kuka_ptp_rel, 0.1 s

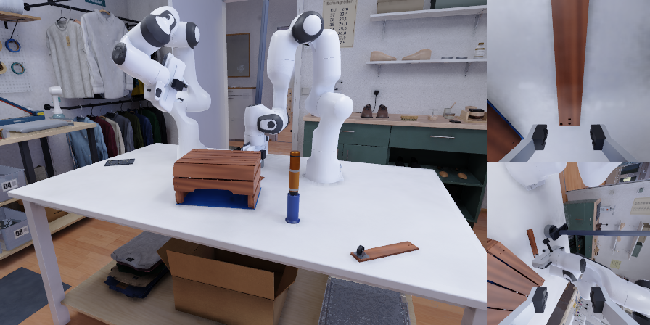R joints 33 3 -18 111 30 121 -59, 391 -153 402, -85 21 -48, -46 12 88, 50. L joints 47 7 16 169 -21 6 -14, 170 65 56, 0 1 -100, -99 16 0, 50. Camera 1372 522 468, -88 -37 -29, -39 92 -1

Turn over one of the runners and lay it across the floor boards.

R: PTP_REL {A1 -1.40, A2 0.58, A3 -1.11, A4 1.46, A5 4.59, A6 -1.66, A7 2.59}
L: PTP_REL {A1 0.33, A2 0.22, A3 -0.54, A4 -0.04, A5 -0.67, A6 -0.18, A7 0.46}
L: GRIP(49.0)
